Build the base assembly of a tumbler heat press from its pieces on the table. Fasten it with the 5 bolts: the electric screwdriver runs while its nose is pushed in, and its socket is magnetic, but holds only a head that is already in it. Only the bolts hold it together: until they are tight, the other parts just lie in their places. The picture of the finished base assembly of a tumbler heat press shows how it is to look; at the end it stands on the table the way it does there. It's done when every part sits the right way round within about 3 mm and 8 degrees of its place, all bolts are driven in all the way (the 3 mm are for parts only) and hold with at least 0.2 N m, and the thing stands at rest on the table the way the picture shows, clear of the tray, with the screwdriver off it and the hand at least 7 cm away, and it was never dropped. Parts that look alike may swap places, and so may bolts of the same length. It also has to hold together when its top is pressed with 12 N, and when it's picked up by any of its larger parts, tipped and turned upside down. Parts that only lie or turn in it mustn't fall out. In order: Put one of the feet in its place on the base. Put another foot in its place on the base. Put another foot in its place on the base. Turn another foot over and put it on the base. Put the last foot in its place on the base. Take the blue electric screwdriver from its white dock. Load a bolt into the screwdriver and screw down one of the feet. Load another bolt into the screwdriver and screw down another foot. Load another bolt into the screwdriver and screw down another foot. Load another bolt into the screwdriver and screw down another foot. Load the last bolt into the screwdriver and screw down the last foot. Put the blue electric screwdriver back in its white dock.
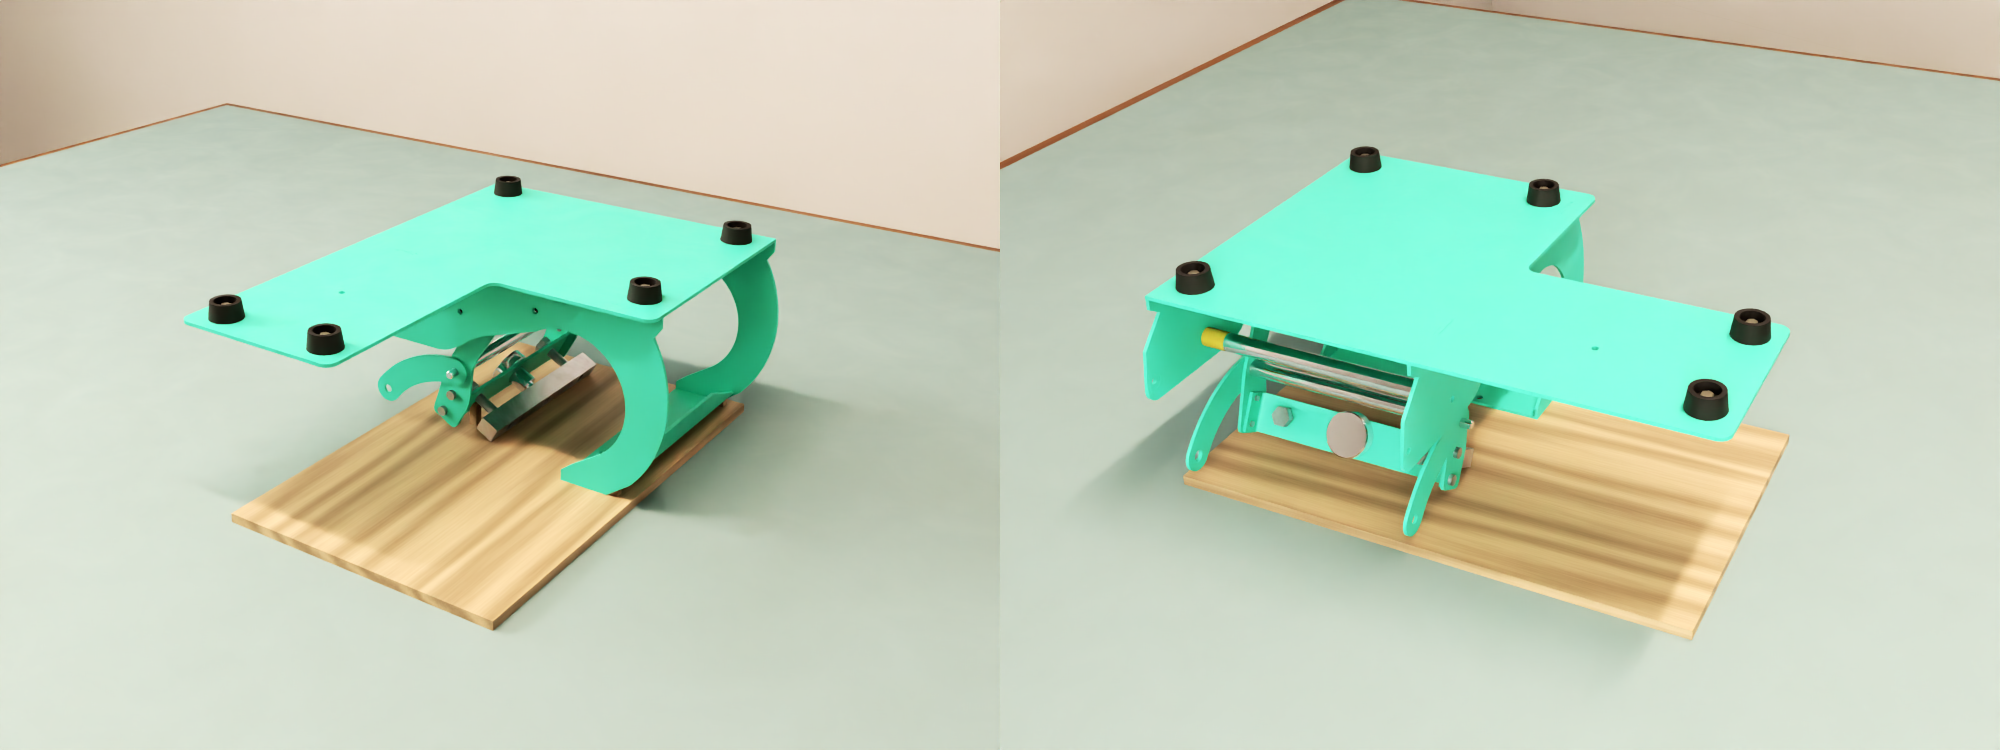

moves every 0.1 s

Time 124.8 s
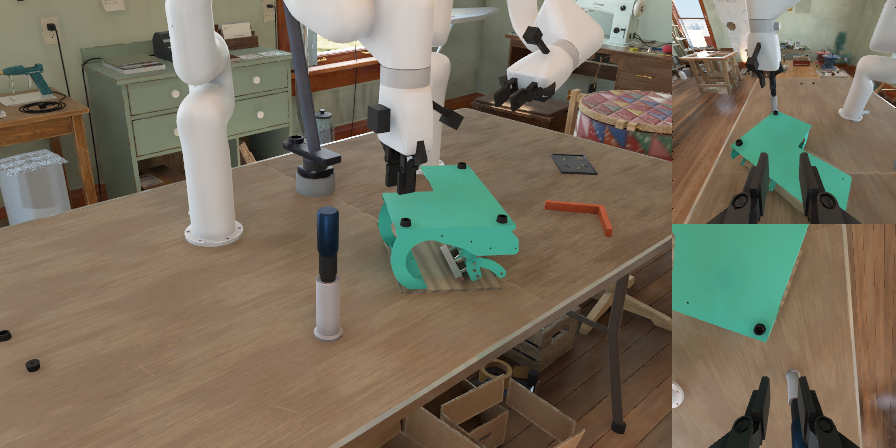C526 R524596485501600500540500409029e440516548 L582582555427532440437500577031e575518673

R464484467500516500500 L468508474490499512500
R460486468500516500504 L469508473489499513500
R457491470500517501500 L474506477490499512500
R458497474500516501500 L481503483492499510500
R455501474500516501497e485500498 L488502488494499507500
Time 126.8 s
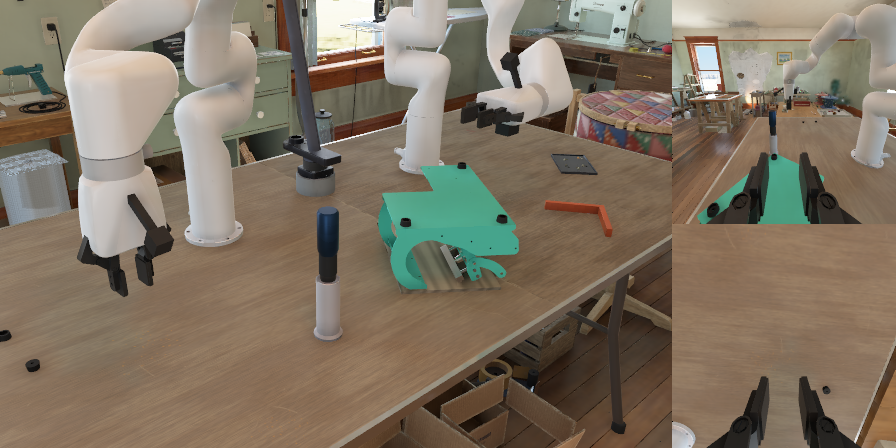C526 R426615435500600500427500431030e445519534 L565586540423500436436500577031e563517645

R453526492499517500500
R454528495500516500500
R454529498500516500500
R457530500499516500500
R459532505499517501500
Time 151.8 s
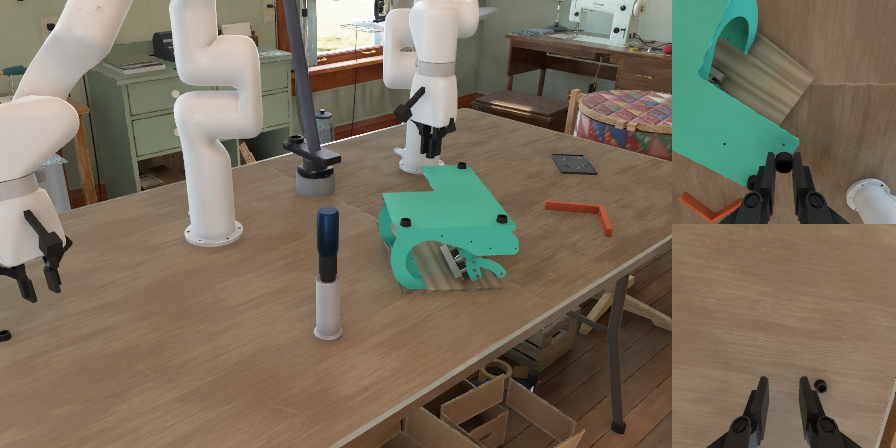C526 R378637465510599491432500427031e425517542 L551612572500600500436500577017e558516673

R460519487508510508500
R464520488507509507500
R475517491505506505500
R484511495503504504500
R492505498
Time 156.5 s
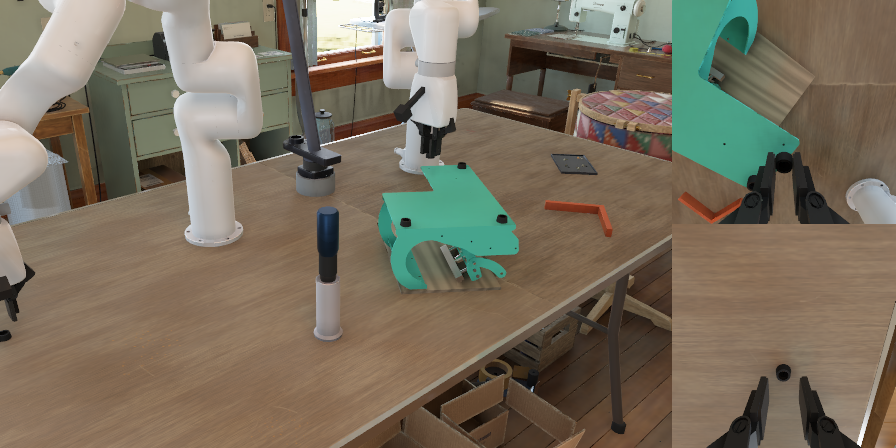C526 R363646460500600500423500436031e425524521 L551612572500600500436500577017e558516673

L500503500
L500507500
L500509500
L500510500
L500510499
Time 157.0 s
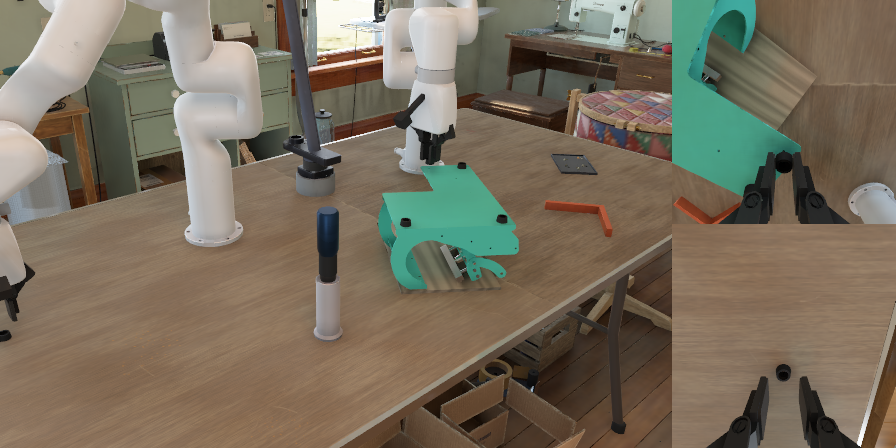C526 R363646460500600500423500436031e425524521 L551616572500600500436500577017e558516671

L500509500
L500506500
L499503500
L499502499500500500514
L500501499500500500511
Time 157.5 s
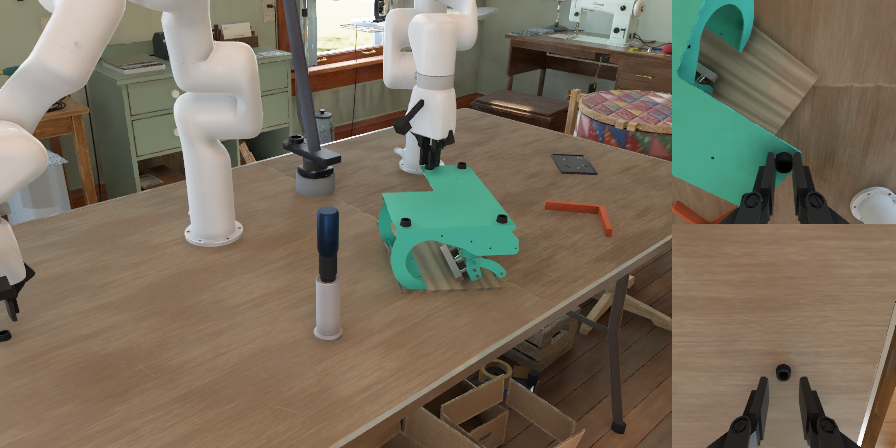C526 R363646460500600500423500436031e425524521 L550619572500600500436500577019e558516669

hold
hold
hold
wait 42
R500501500500500500503
R500503500500500500503
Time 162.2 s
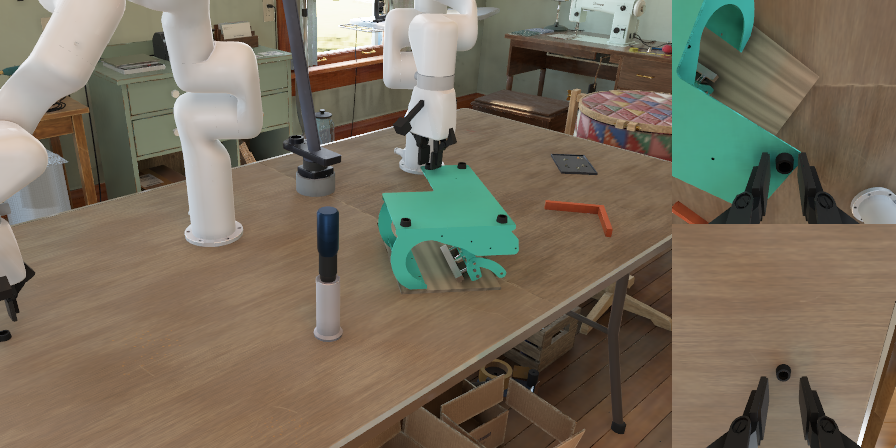C526 R363646460500600500423500436031e425524521 L551619572500600500436500577028e558516669

R499506501500500500497
R500510501
R500512501
R500511500
R498509501
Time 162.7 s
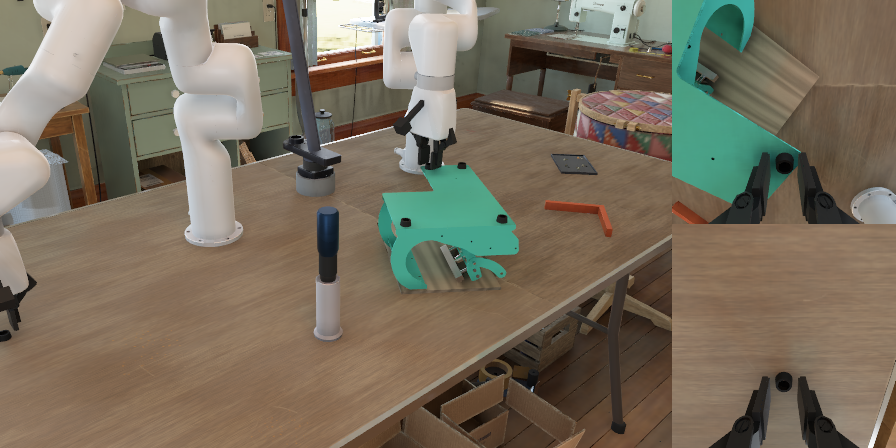C526 R363651460500600500423500436028e424526518 L551619572500600500436500577028e558516669

R500507500
R501505500
R500502500
R501502500
R501501500
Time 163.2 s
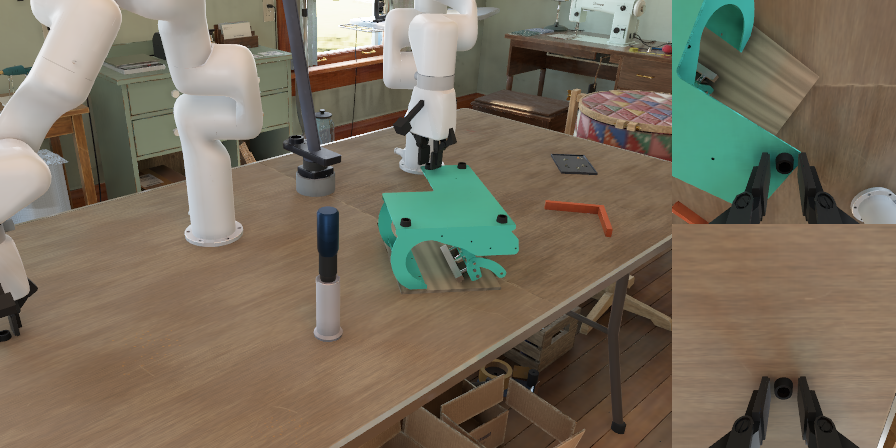C526 R363653460500600500423500436028e424527516 L551619572500600500436500577028e558516669

hold
hold
R500500500500500500485
hold
hold
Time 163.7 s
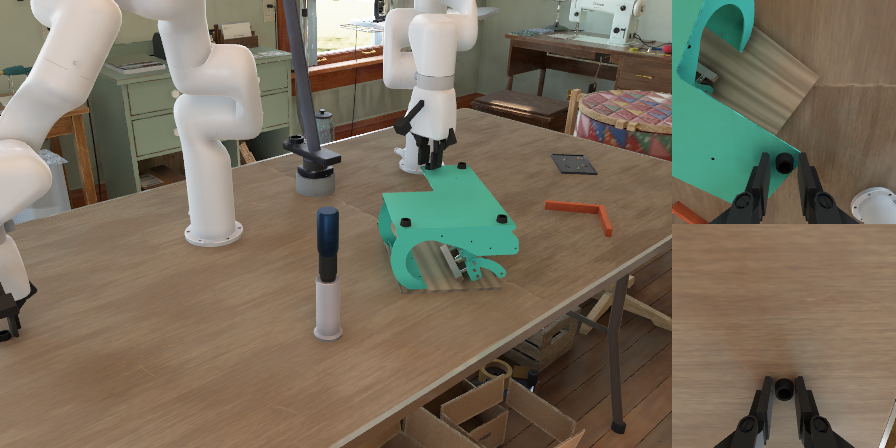C526 R363653460500600500423500436019e424527516 L551619572500600500436500577028e558516669

hold
R500500500
hold
R500500500500500500494
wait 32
L500499500
R500497500 L500497500
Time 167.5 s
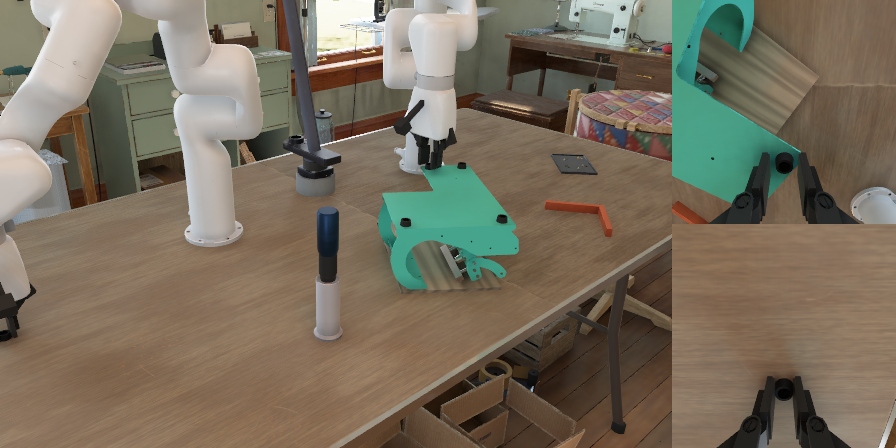C526 R363653460500600500423500436018e424527516 L551619572500600500436500577028e558516669

R501494500 L500494500500500500503
R507489502 L504490499
R515485505 L510487497501501499497
R524480508 L521486496
R532479513 L531488497502500498492
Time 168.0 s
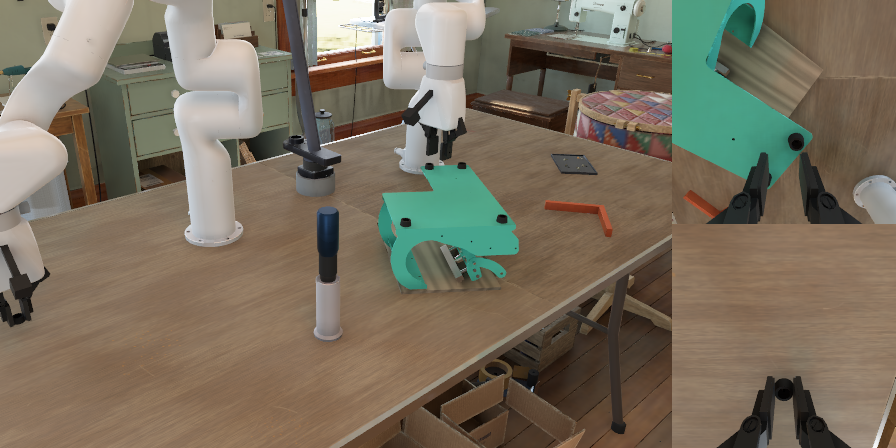C526 R371645463499600499423499436018e426522525 L557613571501600500436500577031e558516671

R539481516 L540493501503500498500
R543483519 L544496505503501497491
R544485520 L547501511503501497500
R545486521 L546502513502501496500
R548486521 L548505520502500497494
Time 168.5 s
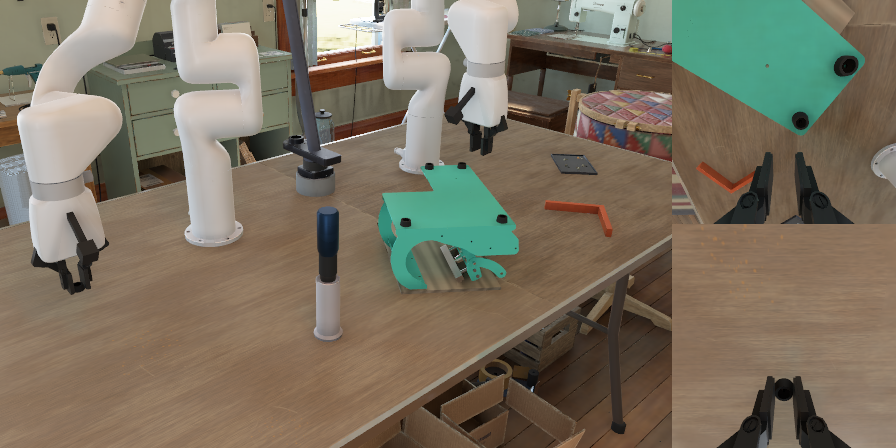C526 R394637474499600499423499436018e425516553 L581612576506600505437500578021e559516671

R549486520e499502549 L547505525502501497496
R548486519 L546506526502501497500
R547487519 L542507525502501497500
R550489520 L544508527502501497500
R551490521 L544509529502501497497
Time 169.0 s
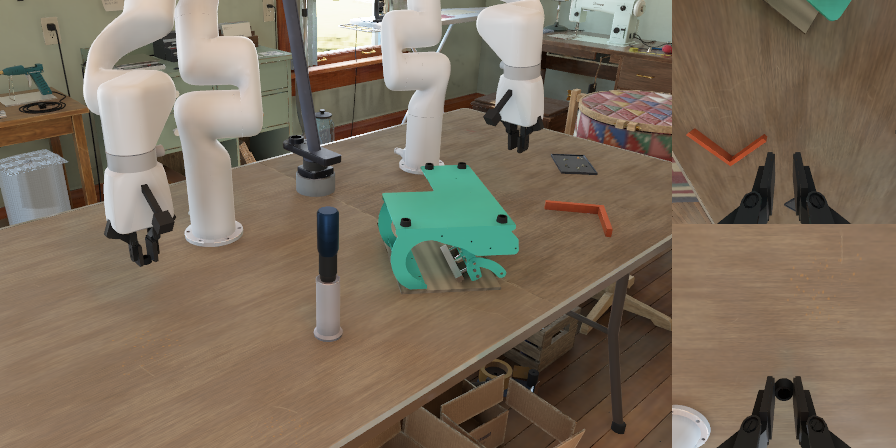C526 R421630485499600499423499436018e424519578 L605616590510599509439499579016e558517676

R550490520 L543509529501501497500
R549489518 L541510529501501497500
R548489518 L540510531502500497500
R547489518 L538511533502500498497
R547490520 L538511533501501498500
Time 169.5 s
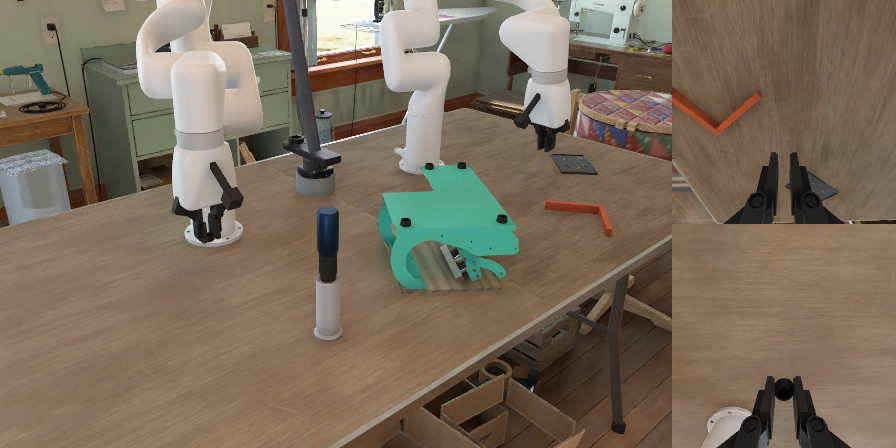C526 R443625494499600499423498436018e419526592 L624621605514598511439500580011e558517677

R548490521 L537512533501501498500
R547490522 L535511532501501498500e506499497
R548489521 L535511534501501498500
R549489520 L535511536501501497500
R549491519 L534512539501501498503
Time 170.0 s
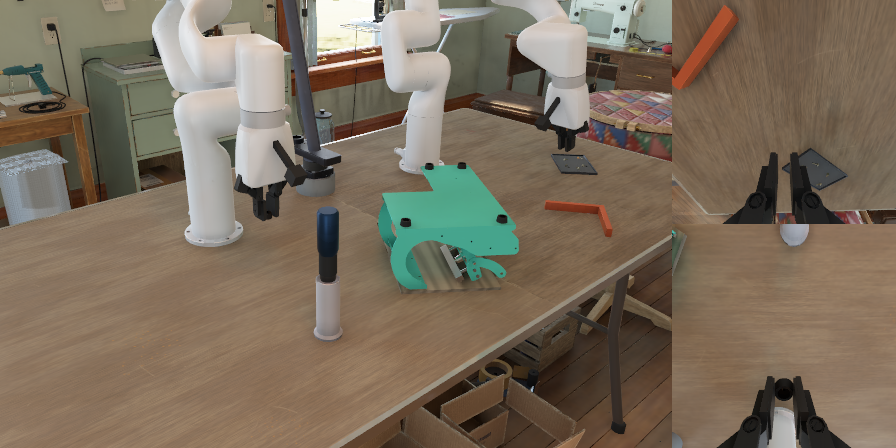C526 R470619507499600499423498436018e412528592 L645627626517598513441500581012e561516674

R550492519 L534514539501501498500
R551491519 L534516540
R552490518 L531516538501501498496
R552491518 L530514538
R552492519 L526514539
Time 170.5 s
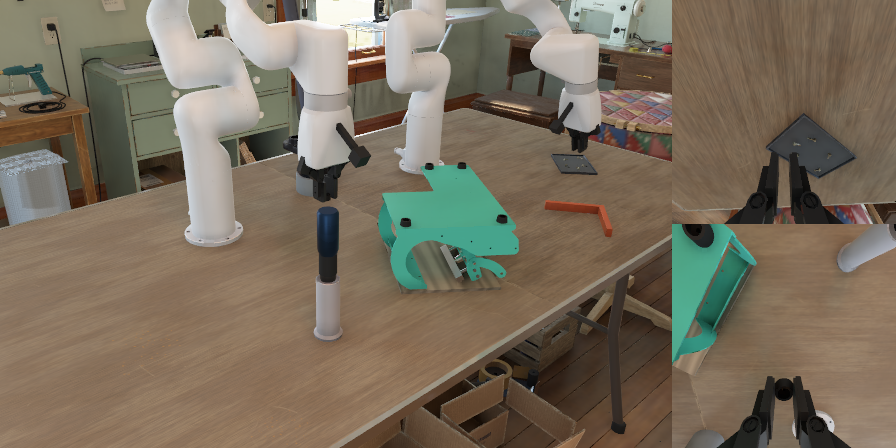C526 R497615518499600499423499436018e416522582 L662636648519597514442499582011e569516664

R549494518 L524513541500500498500
R549495519 L519515541501501498500
R548496520 L513517543
R543498518 L506516539500501499500
R537500516 L501514535
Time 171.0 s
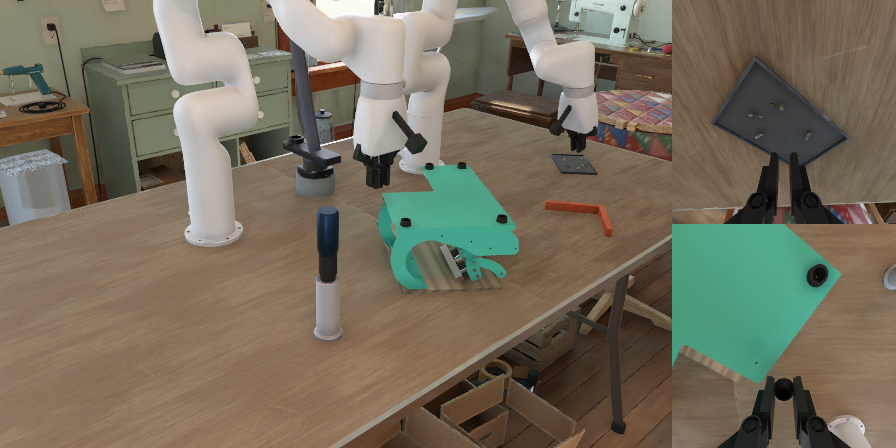C526 R521613528499600500423499436018e428517570 L669643670521597514443500582011e579518655

R527502512 L497511524
R518503507 L495508516
R508502503 L496503507
R502501501
L500500500
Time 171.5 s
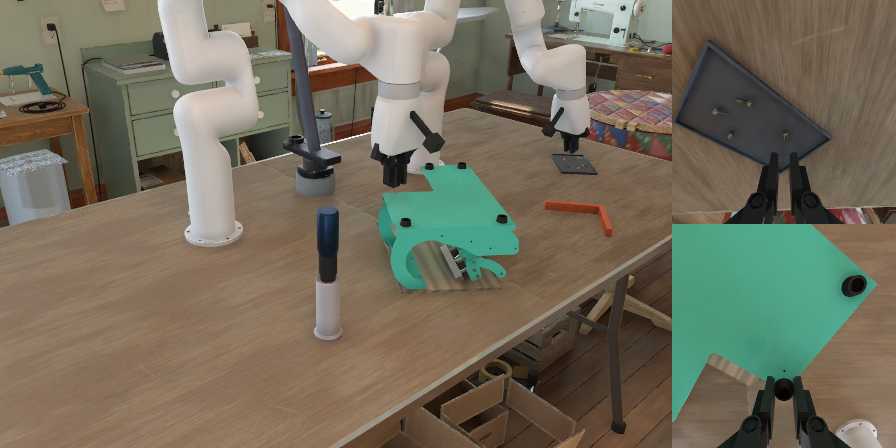C526 R528614531500600500423500436018e433516565 L667646676521597514443500582011e581519655

hold
hold
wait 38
R500502500
R500505500
R500509500
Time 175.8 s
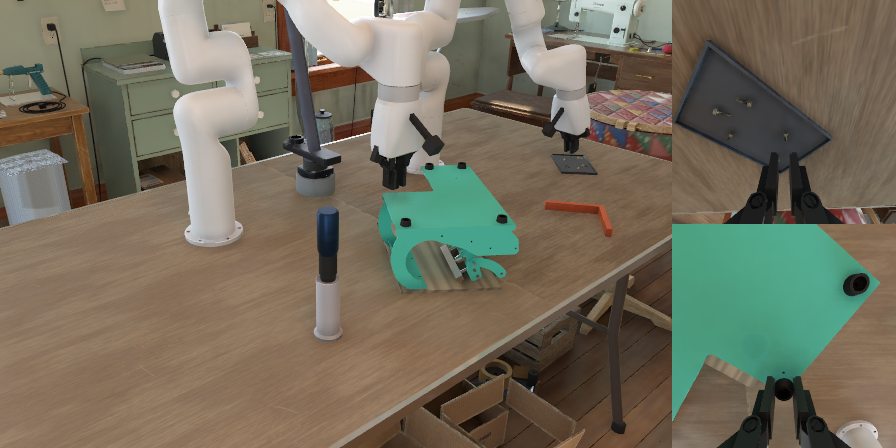C526 R527615531500600500423500436018e434516565 L667646676521597514443500582011e581519655

R500511500
R500512500
R501510500
R500508500
R500505500
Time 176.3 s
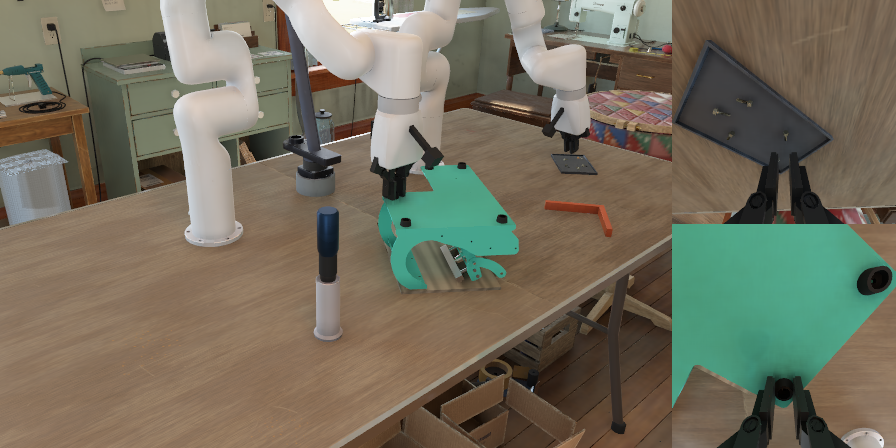C526 R527620531500600500423500436018e436516563 L667646676521597514443500582011e581519655

R500503500
R500502500500500500514
R500502500500500500510
hold
hold
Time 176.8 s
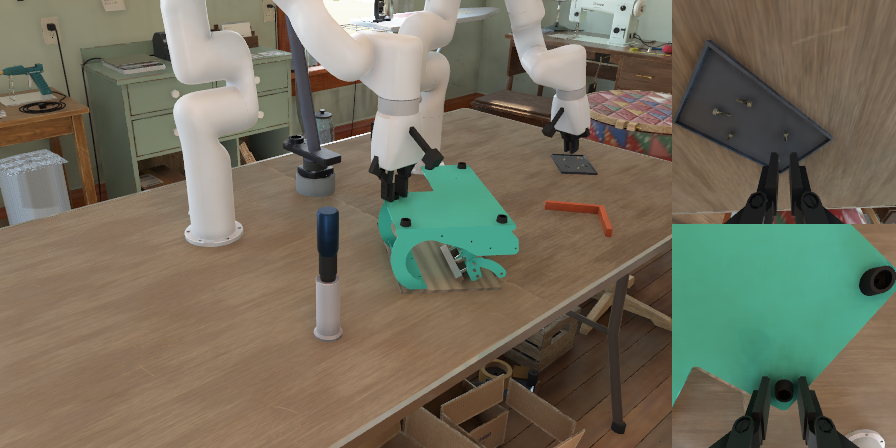C526 R528621531500600500423500436029e436516563 L667646676521597514443500582011e581519655

hold
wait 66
R500499500
R500496501500500500505
R500489500500499499500
R499481497499498499512
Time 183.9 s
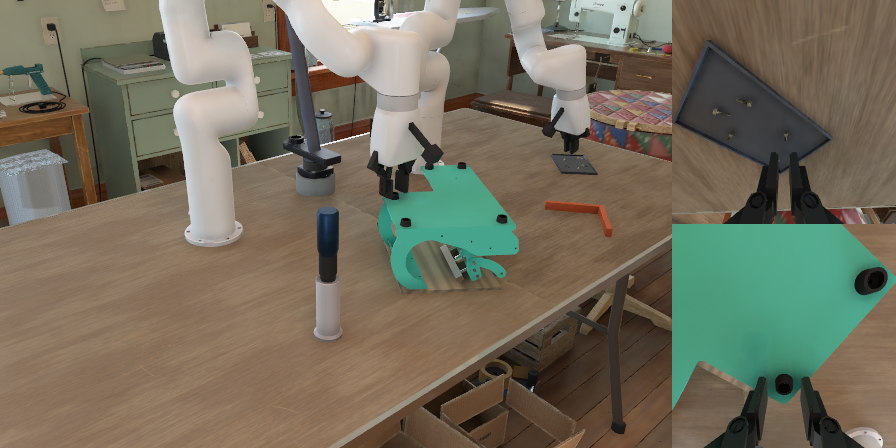C526 R527618531501600500424500435036e435516564 L667646676521597514443500582011e581519655

R496474492498495499500
R493469488498493498507
R491467480497491497500
R488468472497488497506
R485472466497487496500
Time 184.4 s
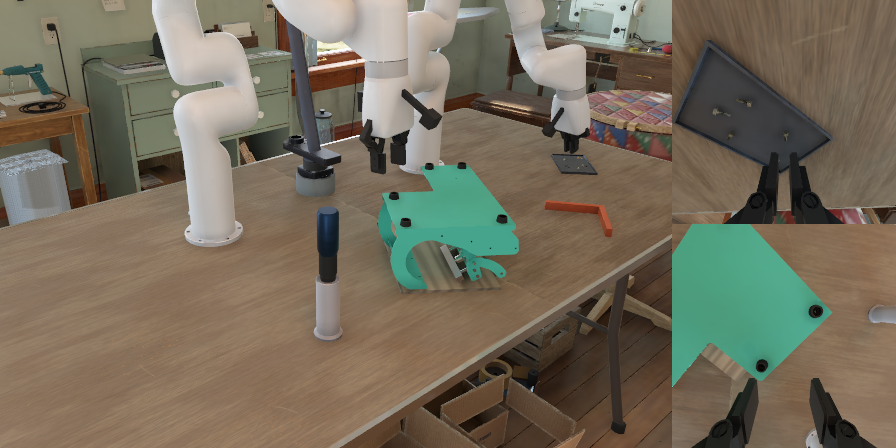C526 R523601520506600495436500423053e427517571 L667646676521597514443500582011e581519655

R483477462496487496507
R482482461496487496500
R479484457497487495503
R478488458497487495500
R477490456497487495500
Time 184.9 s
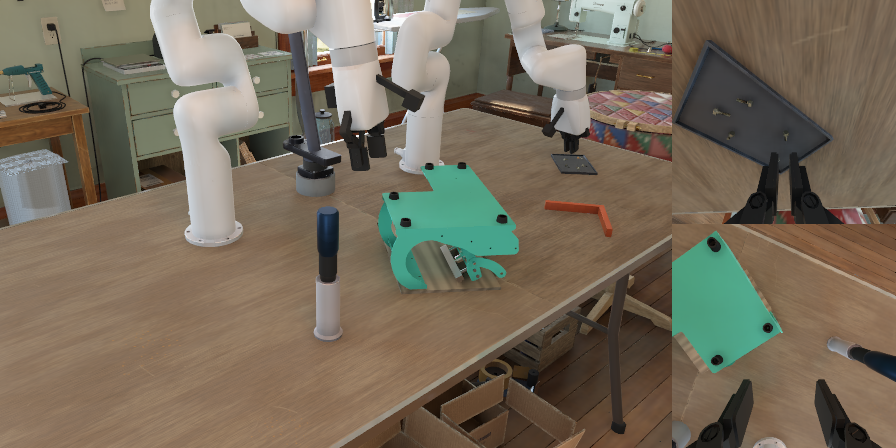C526 R512592498517598492457500410062e422518572 L667646676521597514443500582011e581519655

R480492458497487495500
R481494456498487495500
R482498457498487494500
R481502456498487494500
R482505461498488495500
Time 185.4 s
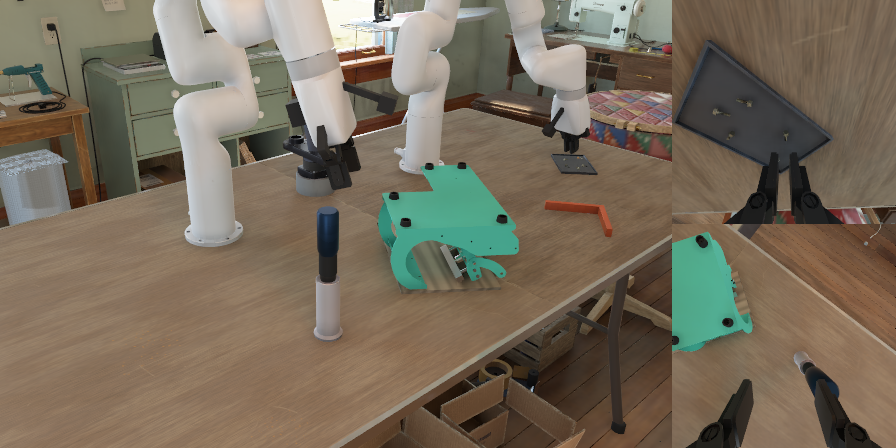C526 R502591475529596494480500402062e423516565 L667646676521597514443500582011e581519655

R485506467499490496500
R488507474499492496500
R491507482499495497500
R496504492500497499500
R498502497500499500500
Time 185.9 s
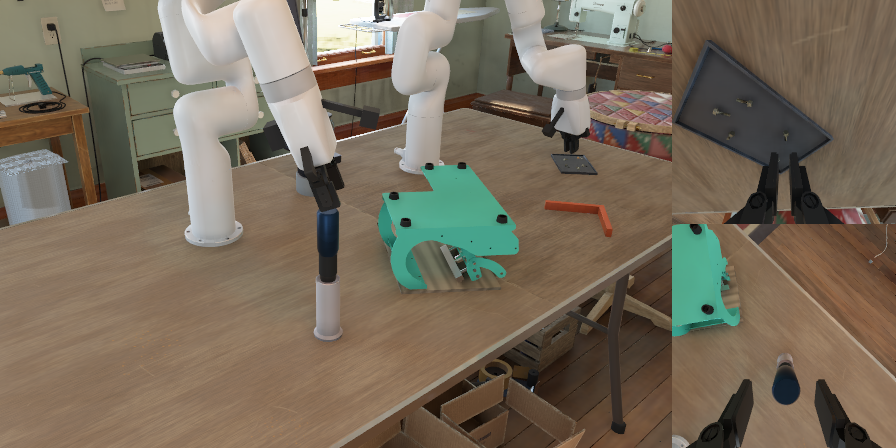C526 R498594464534594497491500400062e427515558 L667646676521597514443500582011e581519655

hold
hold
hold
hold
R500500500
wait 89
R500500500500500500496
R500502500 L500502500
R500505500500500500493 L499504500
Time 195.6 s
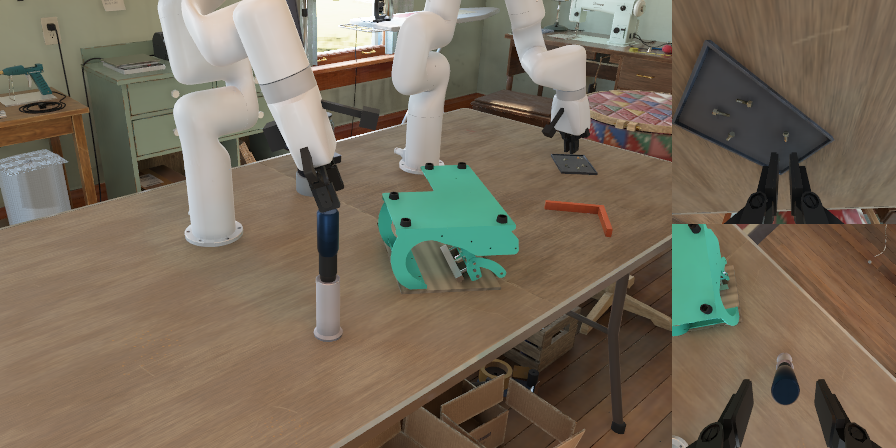C526 R498594464534594497491500400062e427515558 L667646676521597514443500582011e582519655

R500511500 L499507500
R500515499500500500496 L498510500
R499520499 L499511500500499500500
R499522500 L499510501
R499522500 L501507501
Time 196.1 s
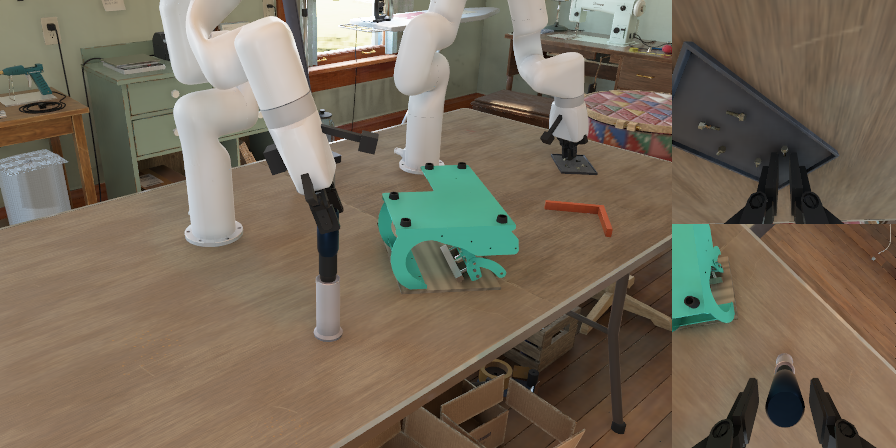C526 R497604464534594497491500400052e429515556 L667652676521597514443500582011e586521653

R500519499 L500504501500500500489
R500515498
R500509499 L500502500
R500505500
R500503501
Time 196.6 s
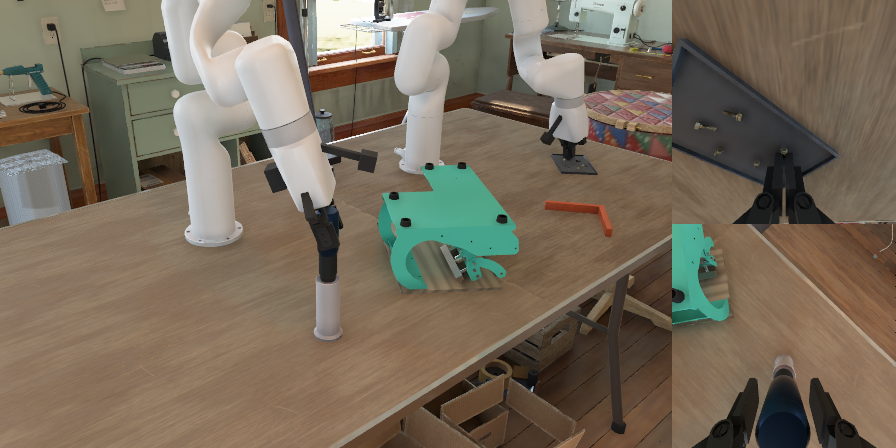C526 R497610464534594497491500400052e431515553 L667652676521597515443500582002e587521652

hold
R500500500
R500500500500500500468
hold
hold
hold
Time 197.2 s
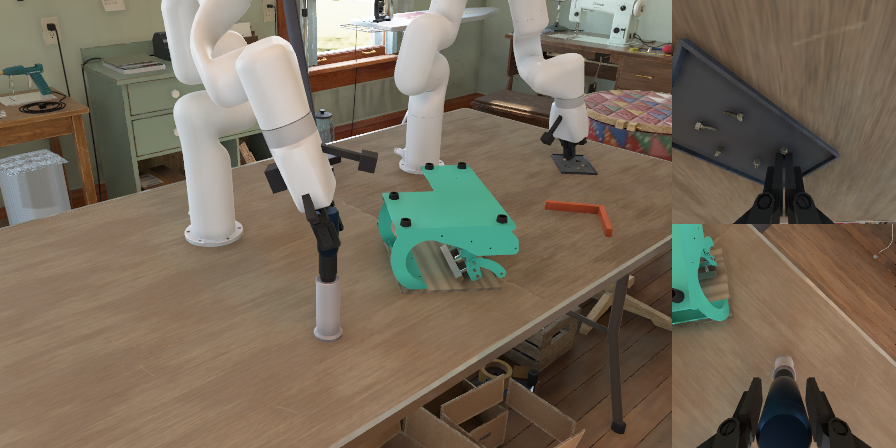C526 R497610464534594497491500400040e431515553 L667652676521597515443500582001e587521652

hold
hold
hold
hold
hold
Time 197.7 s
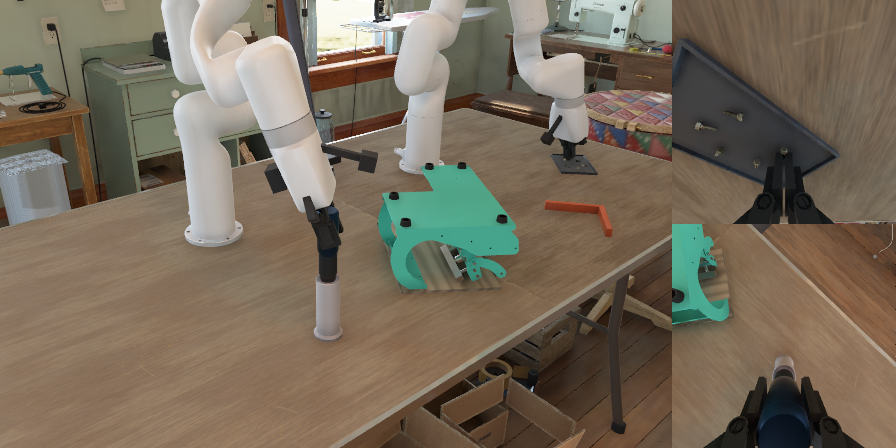C526 R497610464534594497491500400034e431515553 L667652676521597515443500582001e587521652

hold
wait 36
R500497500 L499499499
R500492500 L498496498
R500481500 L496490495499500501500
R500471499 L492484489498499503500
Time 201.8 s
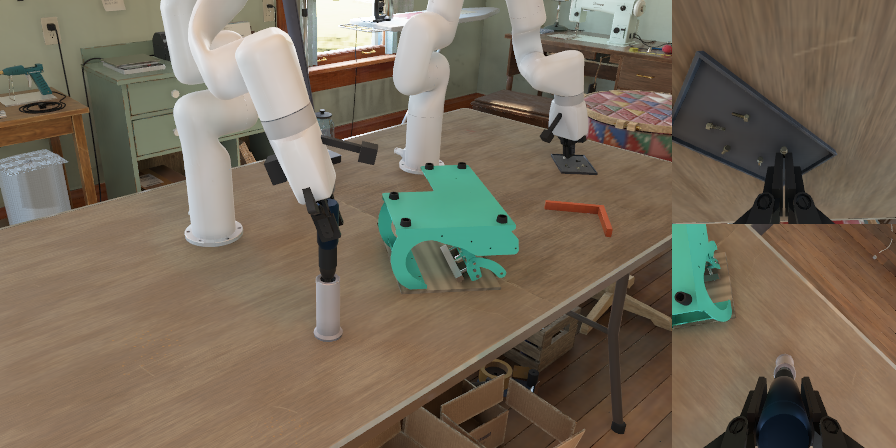C526 R497605464534594497491500400034e430515555 L665649674520597514443500582001e584520653

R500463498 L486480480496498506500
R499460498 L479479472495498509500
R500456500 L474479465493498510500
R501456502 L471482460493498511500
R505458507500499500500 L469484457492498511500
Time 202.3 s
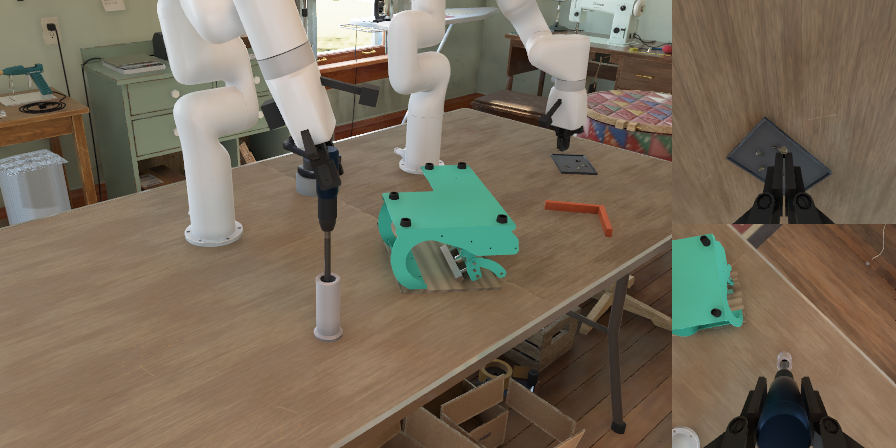C526 R497584464534594497491500400034e426516559 L653639657505600503440500580001e568516666

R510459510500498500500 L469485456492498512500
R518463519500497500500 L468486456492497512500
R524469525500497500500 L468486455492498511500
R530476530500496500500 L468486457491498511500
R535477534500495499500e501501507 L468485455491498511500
